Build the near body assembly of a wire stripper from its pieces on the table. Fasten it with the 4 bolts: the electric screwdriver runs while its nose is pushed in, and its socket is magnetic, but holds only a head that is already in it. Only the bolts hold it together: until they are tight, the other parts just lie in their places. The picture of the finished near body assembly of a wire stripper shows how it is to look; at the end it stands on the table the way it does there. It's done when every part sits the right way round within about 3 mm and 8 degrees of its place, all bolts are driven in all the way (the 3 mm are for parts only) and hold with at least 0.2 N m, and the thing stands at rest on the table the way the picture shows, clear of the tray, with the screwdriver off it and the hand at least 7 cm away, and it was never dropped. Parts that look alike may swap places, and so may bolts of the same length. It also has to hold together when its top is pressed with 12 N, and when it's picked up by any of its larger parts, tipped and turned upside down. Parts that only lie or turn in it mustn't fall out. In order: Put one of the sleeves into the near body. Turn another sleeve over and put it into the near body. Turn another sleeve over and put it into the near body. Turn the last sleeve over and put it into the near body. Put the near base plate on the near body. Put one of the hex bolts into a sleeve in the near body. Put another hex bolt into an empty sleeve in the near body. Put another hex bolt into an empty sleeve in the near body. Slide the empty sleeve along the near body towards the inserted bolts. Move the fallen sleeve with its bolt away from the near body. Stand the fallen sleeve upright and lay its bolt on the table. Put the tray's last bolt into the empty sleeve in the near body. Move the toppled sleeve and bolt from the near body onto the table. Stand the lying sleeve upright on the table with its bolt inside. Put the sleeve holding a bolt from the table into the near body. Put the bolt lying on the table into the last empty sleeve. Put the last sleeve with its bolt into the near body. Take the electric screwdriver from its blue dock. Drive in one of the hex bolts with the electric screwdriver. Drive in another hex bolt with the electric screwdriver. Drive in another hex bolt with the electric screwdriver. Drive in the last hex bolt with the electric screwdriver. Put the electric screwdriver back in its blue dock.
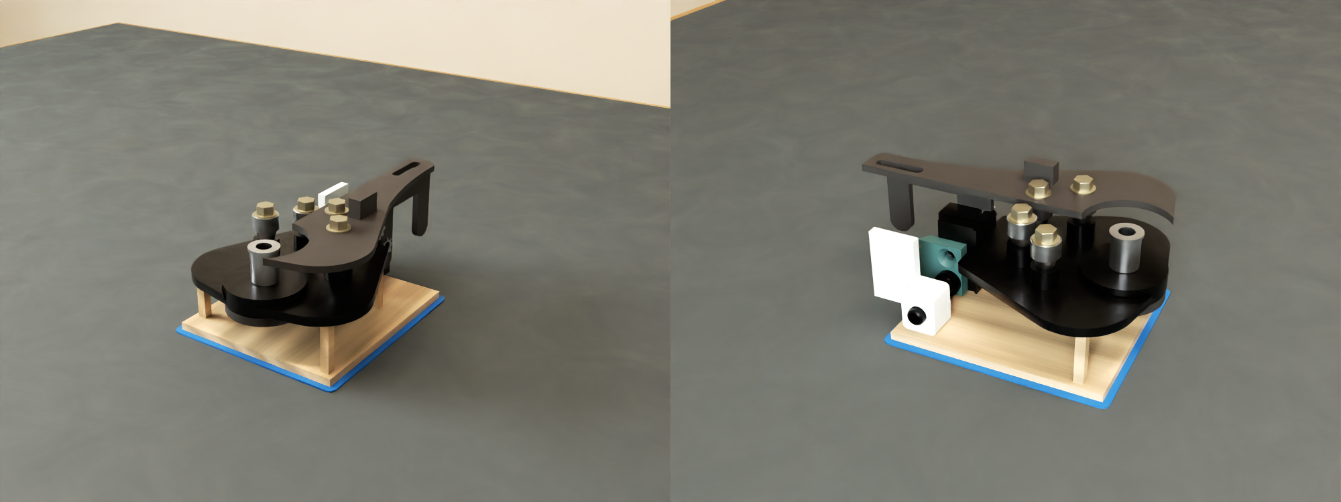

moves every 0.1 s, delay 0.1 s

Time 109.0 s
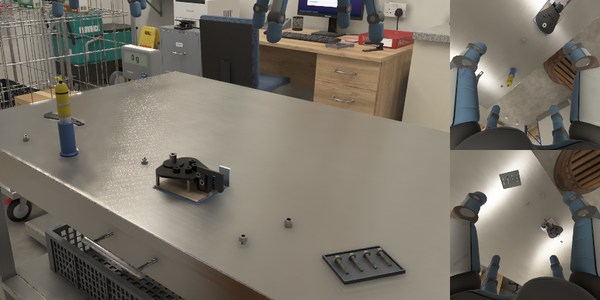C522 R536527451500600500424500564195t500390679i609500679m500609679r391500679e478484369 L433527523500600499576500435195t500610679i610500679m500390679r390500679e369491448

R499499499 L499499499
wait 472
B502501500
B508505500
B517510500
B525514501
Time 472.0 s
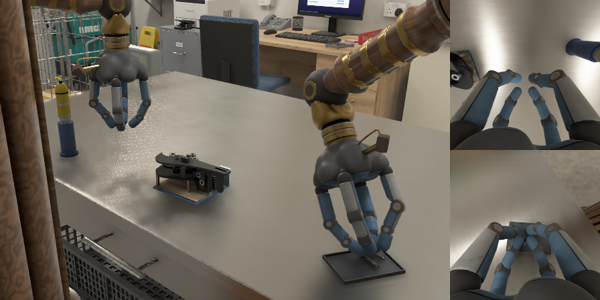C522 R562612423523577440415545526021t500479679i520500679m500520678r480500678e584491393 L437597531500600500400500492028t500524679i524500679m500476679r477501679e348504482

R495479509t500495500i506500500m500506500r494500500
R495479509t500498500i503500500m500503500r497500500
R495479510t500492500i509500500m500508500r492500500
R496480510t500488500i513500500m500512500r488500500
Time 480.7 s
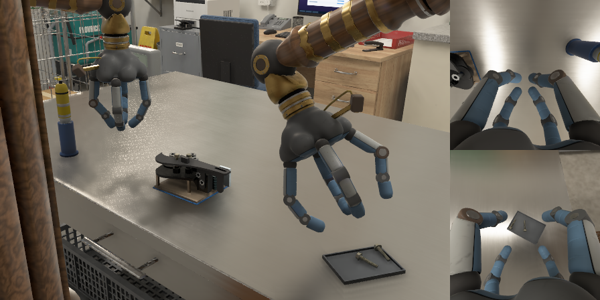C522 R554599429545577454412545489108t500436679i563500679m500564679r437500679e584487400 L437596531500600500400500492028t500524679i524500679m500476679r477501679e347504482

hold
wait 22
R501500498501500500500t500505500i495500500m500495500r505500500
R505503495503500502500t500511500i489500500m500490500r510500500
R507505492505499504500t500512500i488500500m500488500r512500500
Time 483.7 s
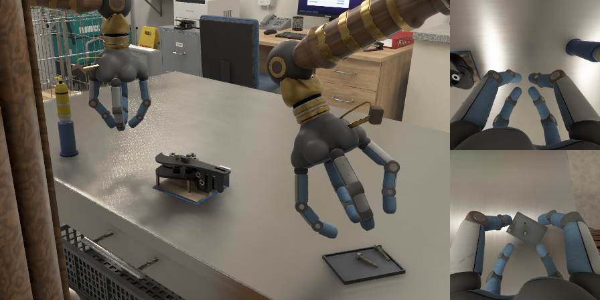C522 R558603425539583461408539491074t500454679i547500679m500548679r452500679e588483388 L437596531500600500400500492028t500524679i524500679m500476679r477501679e347504482

R506506492506499505500t500513500i488500500m500488500r512500500
R504507494505499504500t500513500i488500500m500488500r512500500
R502510496t500513500i488500500m500488500r512500500
R501512498t500513500i487500500m500488500r512500500
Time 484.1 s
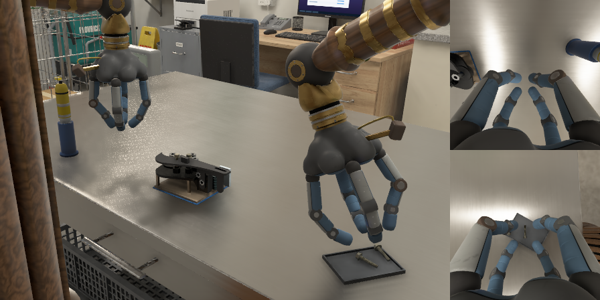C522 R561607422534588467406533492045t500470679i533500679m500535679r466500679e590482381 L437596531500600500400500492028t500524679i524500679m500476679r477501679e347504482

R499512500t500506500i487500500m500488500r513500500
R499510500t500506500i494500500m500488500r508500500
Ri494500499m500494499r506500499
R499500498t500502499m500498499r502500499
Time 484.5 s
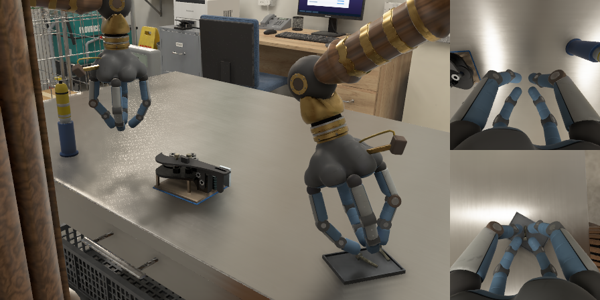C522 R561612422534588467406533492021t500480679i521500679m500521679r479500679e588485382 L437597531500600500400500492028t500524679i524500679m500476679r477501679e347504482

Rt500504498i492500497m500495497r507500497
Rt500500499i498500500m500498500r502500500
hold
Rt500499501
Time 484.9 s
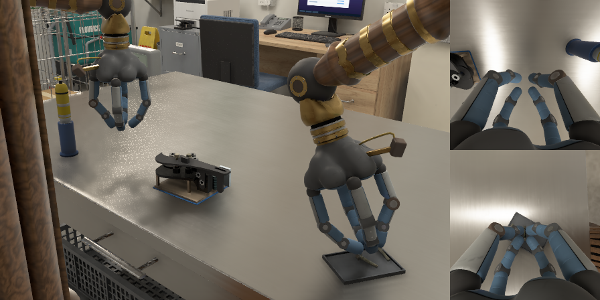C522 R561612422534588467406533492015t500483678i517500678m500518678r483500678e588485382 L437597531500600500400500492028t500524679i524500679m500476679r477501679e347504482

R499499500499500500500
R500501502495499504500
R501502503491498509500e498502511
R502502504489498511500e495509507
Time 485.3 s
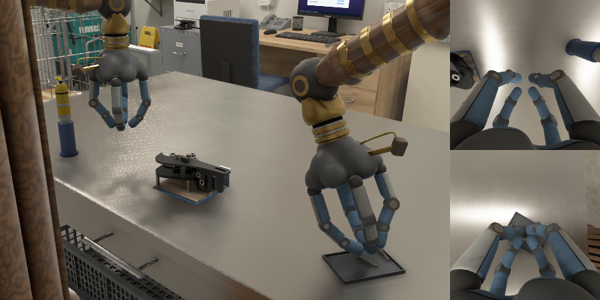C522 R561612423529588461404527488016t500483679i517500679m500518679r482500679e588485384 L437596531500600500400500492028t500524679i524500679m500476679r477501679e347504482

R502503504490498510500e493516503
R500505501494499506500
R499505499
R498505499
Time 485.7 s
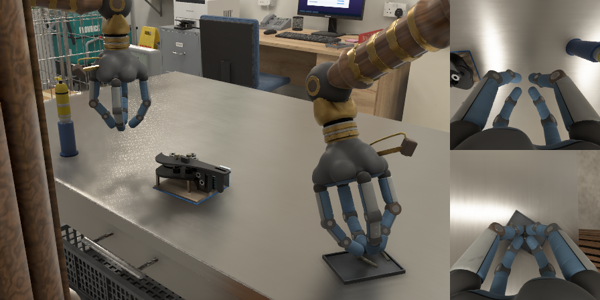C522 R562615423521586453402516484016t500483679i517500679m500518678r482500679e586489385 L437597531500600500400500492028t500524679i524500679m500476679r477501679e347504482

R498505499
R498502497505501496500
R497499495510501491500r500501500
R497499494512502488500m499500501
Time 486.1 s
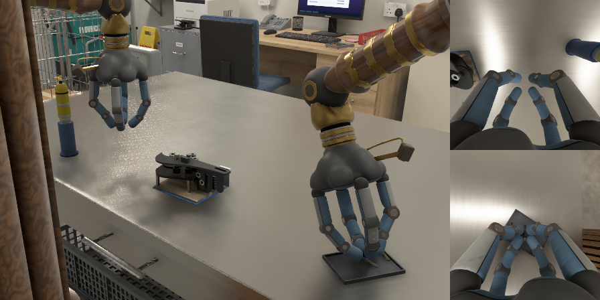C522 R561616423526587459404523487016t500483679i517500679m501518678r482499679e586490382 L437597531500600500400500492028t500524679i524500679m500476679r477501679e347504482

R497500494512502488500
R497500495511502489500m498500501r500502500
R497500495511502489500
R497500495512502488500
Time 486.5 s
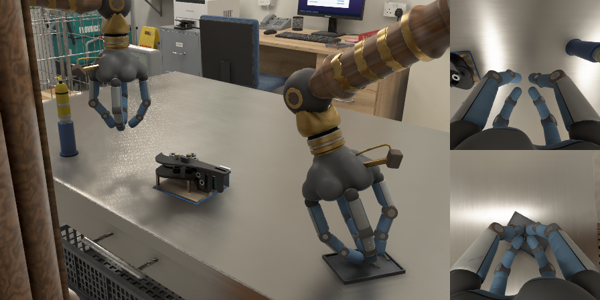C522 R561616421540588473408540495016t500483679i517500679m501518679r482499679e586491376 L437597531500600500400500492028t500524679i524500679m500476679r477501679e347504482

R497500495511502489500
R498500496507501493500
Rm498500499
R499498500r501502500
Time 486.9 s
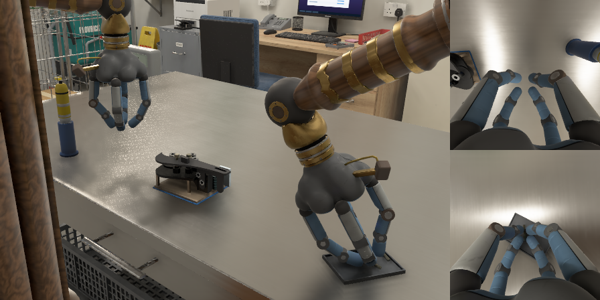C522 R560616420548586482413549502016t500483679i517500679m501518679r482499679e585493373 L437596531500600500400500492028t500524679i524500679m500476679r477501679e348504482

R499496500m498500499r501503500
R499493500m498500500
R499492500499500500500t500498500i502500500m498501500r499501500
R500495502494500500500m500502500e498502510
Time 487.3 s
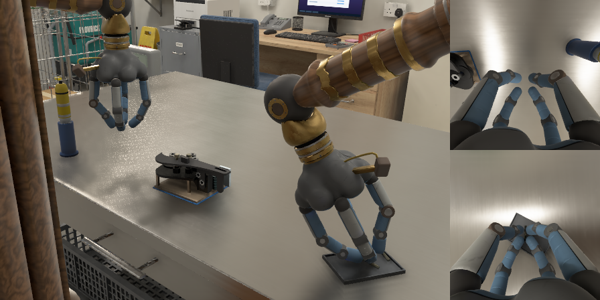C522 R560614421548586481413549501016t500482679i517500679m498518679r482502679e585492373 L437597531500600500400500492028t500524679i524500679m500476679r477501679e348504483

R500498503489500501500t500497500i503500500m501502500r498498500
R499499503486500501500t500497500i503500500m502503500r497498500
R499499504486500501500
R499499504486500500500t500497500i503500500m501503500r496500500
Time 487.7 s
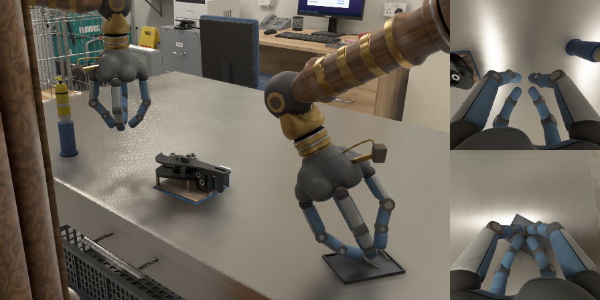C522 R560613422547581466412548492023t500479679i521500679m500521679r479500679e583495383 L437597531500600500400500492028t500524679i524500679m500476679r477501679e348504482

R498499503487500500500
R498499502492500501500r498500500
R499498500497500500500
hold
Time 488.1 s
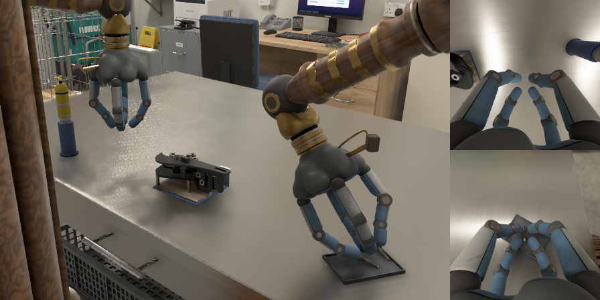C522 R560613423547576455412546486026t500477679i523500679m500523679r477500679e581497390 L437597531500600500400500492028t500524679i524500679m500476679r477501679e348504482

hold
hold
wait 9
Rt500502500i499500500m500499500r502500500
R500498498503501503500t500505500i495500500m500496500r505500500
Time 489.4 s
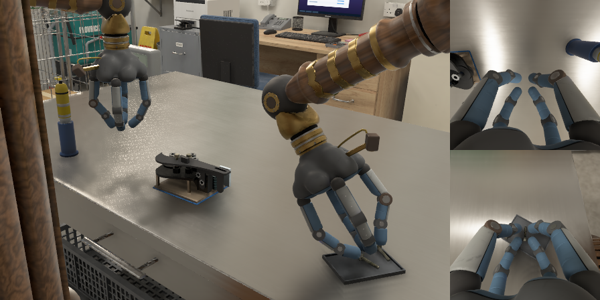C522 R560613423547576456412546486026t500477679i523500679m500523679r477500679e581497390 L437597531500600500400500492028t500524679i524500679m500476679r477501679e348504482

R502497497508502507500t500505500r505500500
R504496495510502510500t500501499i498500499m500499499r502500499
R503496494510502510500t500507496i490500495m500490495r511500494
R502497496507501506500t500513493i482500490m500482490r519500490
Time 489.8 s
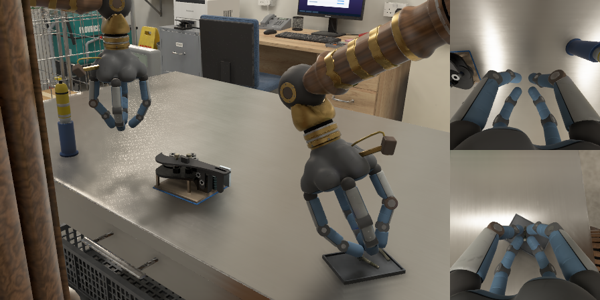C522 R561612421536587465407536494017t500482678i517500677m500518677r483500678e586491377 L437596531500600500400500492028t500524679i524500679m500476679r477501679e348504482

Rt500517491i477500486m500477486r523500486
Rt500513493i481500488m500481488r519500488
Rt500509494i486500491m500486491r514500491
Rt500507496i489500493m500489493r511500493
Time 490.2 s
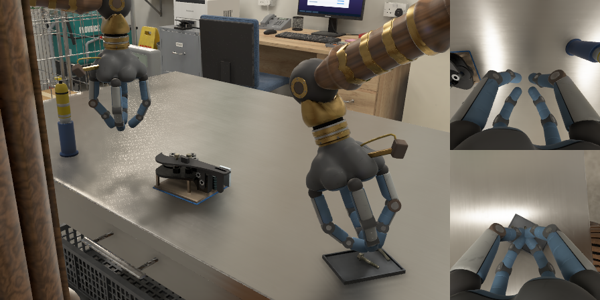C522 R562612421534588467406534494003t500489675i510500674m500511674r491500674e586490375 L437597531500600500400500492028t500524679i524500679m500476679r477501679e348504482

Rt500494504i508500505m500507505r491500505
Rt500494504
hold
hold
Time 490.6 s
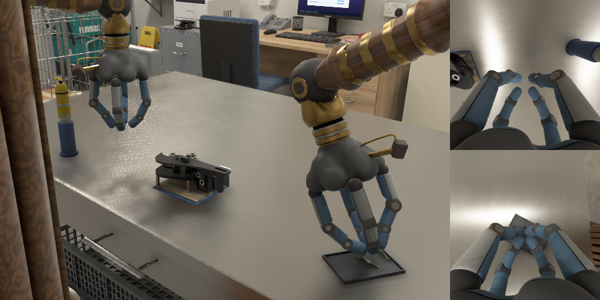C522 R562612421534588467406534495014t500483679i516500678m500517678r483500678e586490375 L437596531500600500400500492028t500524679i524500679m500476679r477501679e348504482

hold
hold
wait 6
R498500499502501499500
R497501497506501495500
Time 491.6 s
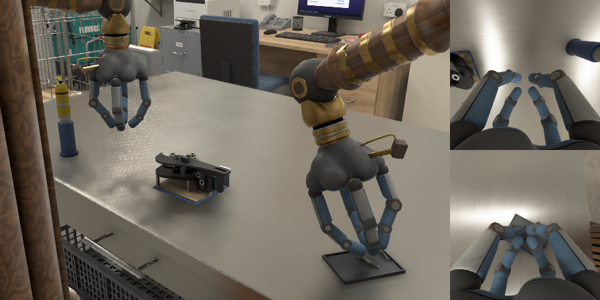C522 R561612421534588467406535495015t500483679i517500679m500517679r482500679e586490374 L437597531500600500400500492028t500524679i524500679m500476679r477501679e348504482

R496501496509502490500
R495501495511502488500
R496502496510502490500
R497504498
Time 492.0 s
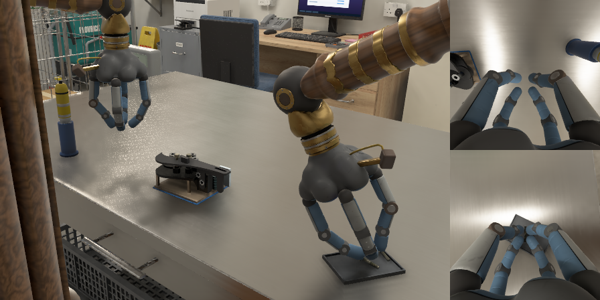C522 R560613420546586479412548504015t500483679i517500679m500518679r482500679e585493370 L437596531500600500400500492028t500524679i524500679m500476679r477501679e348504482

R498505499501500498500
R499505500
R500505500499500501500
R501502501495499506500
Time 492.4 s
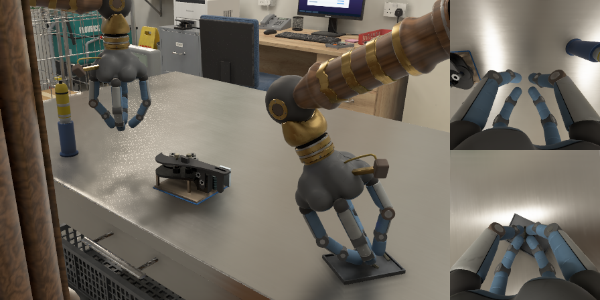C522 R560616420547586479413549505015t500483679i517500679m501518679r482499679e584495371 L437597531500600500400500492028t500524679i524500679m500476679r477501679e348504482

R502499502491498510500m499500500
R503499503489498511500
R503500503489498512500r500502500
R503500503489498512500
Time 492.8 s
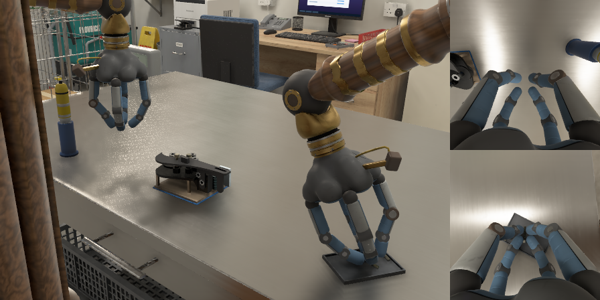C522 R561616421534588467406534495015t500482679i517500679m501517679r482498678e585492376 L437597531500600500400500492028t500524679i524500679m500476679r477501679e348504482

R503500503489498512500
R502500503489498511500m498501501r500503501
R502500502491498510500
R500499501495499506500
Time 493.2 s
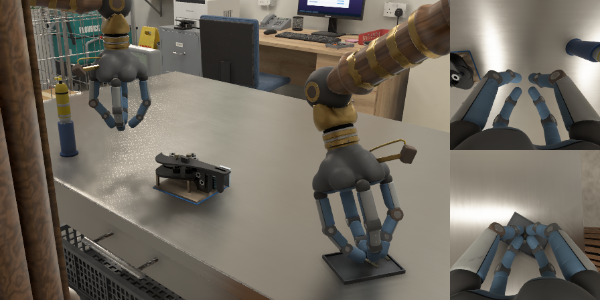C522 R562616422521586454402517488016t500482679i517500679m501518679r482499679e586491382 L437597531500600500400500492028t500524679i524500679m500476679r477501679e348504482

Rm497500500r500503500
R500497499
R500495498
R500493498m498499499
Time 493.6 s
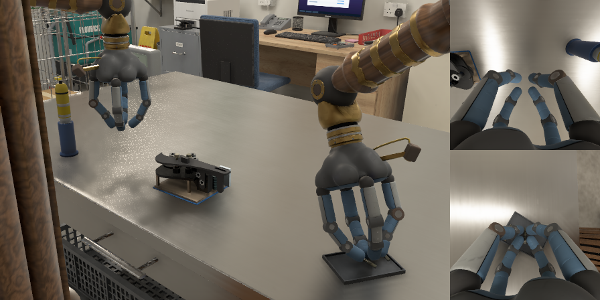C522 R562615422519586452402515488017t500482679i517500679m499519679r482502679e586490382 L437596531500600500400500492028t500524679i524500679m500476679r477501679e348504482

R499493499500500498500t500498500i502500500m501501499r498499500
R496496500501500493500r498498500
R494498500501500488500t500497500i504500500m502503500r497498500
R493499500501501486500r497499500
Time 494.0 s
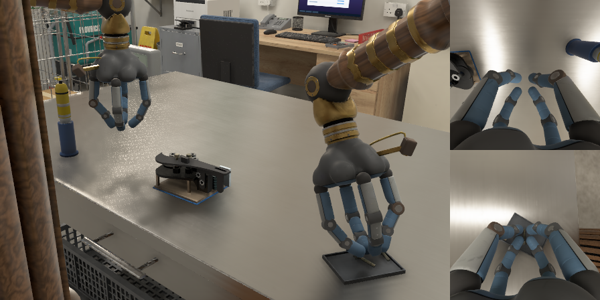C522 R562613422527584453404524488019t500480679i519500679m500519678r481501679e585490384 L437597531500600500400500492028t500524679i524500679m500476679r477501679e348504482

R493498501501501485500t500497500i504500500m500503500r497499500
R494498501500500485500t500497500m500503500r497500500
R495499500500500488500
R497499500500500493500
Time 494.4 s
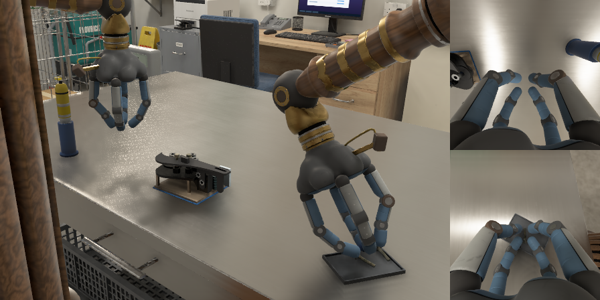C522 R560613423543578454411544490026t500477679i523500679m500523678r477500679e582495391 L437597531500600500400500492028t500524679i524500679m500476679r477501679e348504482

hold
hold
hold
hold
R499499499
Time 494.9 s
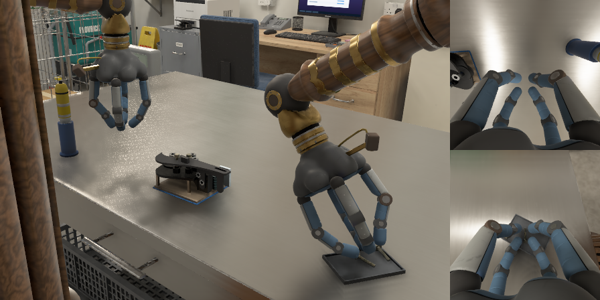C522 R560613423545577454412545489027t500477679i523500679m500523679r477500679e582495392 L437597531500600500400500492028t500524679i524500679m500476679r477501679e348504482

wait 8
R498500500501500500500
R497504501503499503500
R495507501505499505500
R497505500
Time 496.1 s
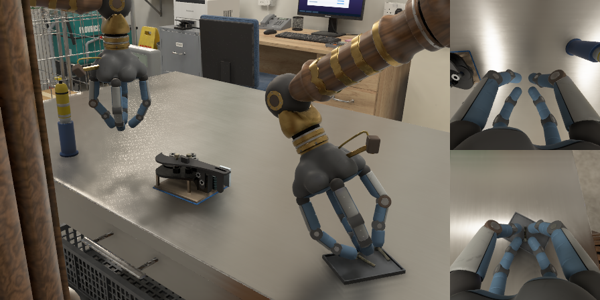C522 R559615424542580457410542490027t500477679i523500679m500523679r477500679e582495390 L437597531500600500400500492028t500524679i524500679m500476679r477501679e348504482

R498503500t500504500i496500500m500497500r504500500
R499503500t500505500i495500500m500496500r505500500
R499503499t500506500m500495500r505500500
R499503498t500506500i495500500m500495500r505500500
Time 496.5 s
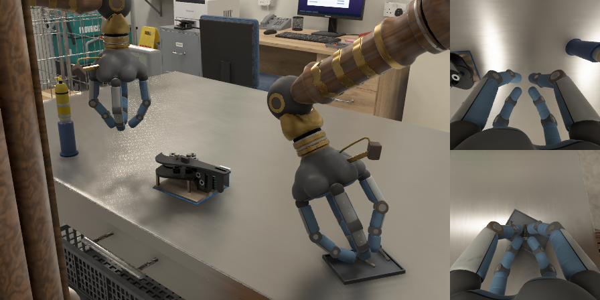C522 R559617424542581458410542491019t500481679i519500679m500520679r482499679e582496390 L437597531500600500400500492028t500524679i524500679m500476679r477501679e348504482

R499503498t500505500i495500500m500501500r500501500
Rt500506500i495500500
Rt500506500i494500500
Rt500506500i494500500
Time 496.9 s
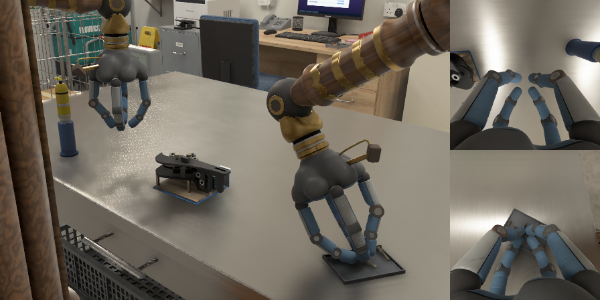C522 R559617424542581458410542491010t500488680i514500679m502518677r484498678e582496390 L437597531500600500400500492028t500524679i524500679m500476679r477501679e348504482

Rt500506500i494500500
Rt500505499i493500499
Rt500504497i494499496m498499500r502502499
hold
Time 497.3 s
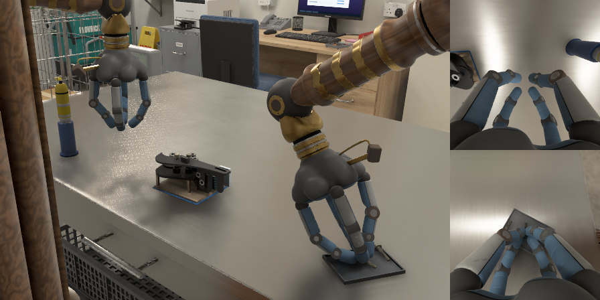C522 R559617424542581458410542491007t500491680i511502681m502518677r484498678e582496389 L437597531500600500400500492028t500524679i524500679m500476679r477501679e348504482

R499500499
R499498499
R499495500
R499493500
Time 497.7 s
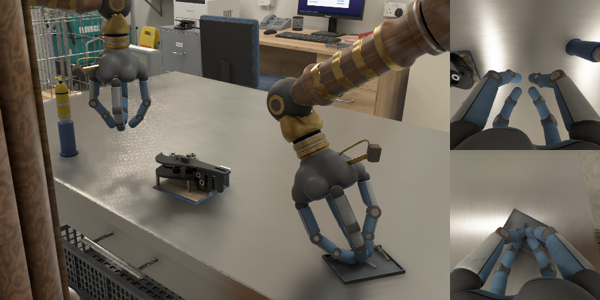C522 R559616424542581458410542491007t500491679i512502679m502518678r484499678e582496389 L437597531500600500400500492028t500524679i524500679m500476679r477501679e348504482

R499492499
R499491499
R499501500
hold
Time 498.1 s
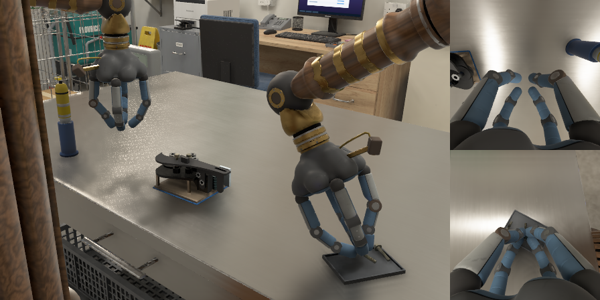C522 R559615424542581458410542491007t500491679i511502679m501518678r484499678e583495389 L437596531500600500400500492028t500524679i524500679m500476679r477501679e348504482

R499502499
hold
hold
R499497499
R500489499
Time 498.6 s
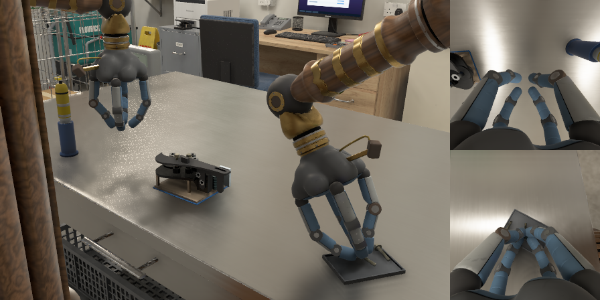C522 R559615424542581458410542491007t500491679i511502679m501519678r484499678e582495389 L437597531500600500400500492028t500524679i524500679m500476679r477501679e348504482

R500485499
R500490499
hold
R499499499
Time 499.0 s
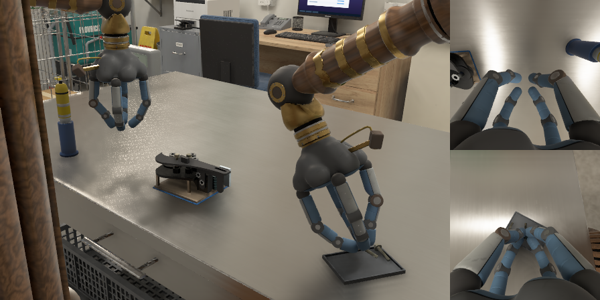C522 R559611424542581458410542491007t500491679i511502679m501519678r484499678e584493389 L437597531500600500400500492028t500524679i524500679m500476679r477501679e348504482

hold
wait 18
R499495500 L499498496500498500500
R497486501 L499496491500495500500
R493480505502498502500 L498495484500492500500
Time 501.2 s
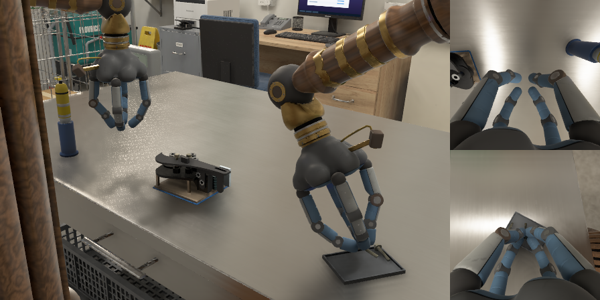C522 R559610424542581458410542490007t500491679i511502679m501519678r484499678e584491389 L437596530499600500401499490028t500524679i524500679m500476679r477501679e347504482

R486479512505495507500 L497493479500490500500
R481482518507493511500 L497493477500488500500
R478486521508491513500 L497494477500487500500
R477488523508491514500 L498495477500488500500
